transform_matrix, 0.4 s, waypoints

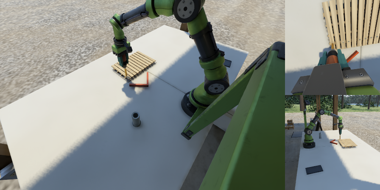R 485 115 897, 3 -1 -100, -2 -100 1, 33. Camera 29 445 1297, 40 -44 -80, -74 -67 0
matrix: 0.999 -0.019 0.031 0.485 -0.019 -1.000 -0.013 0.115 0.031 0.013 -0.999 0.897; gripper: 0.033

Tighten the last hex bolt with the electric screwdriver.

matrix: 0.999 -0.031 0.035 0.485 -0.031 -0.999 -0.011 0.116 0.035 0.009 -0.999 0.890; gripper: 0.023
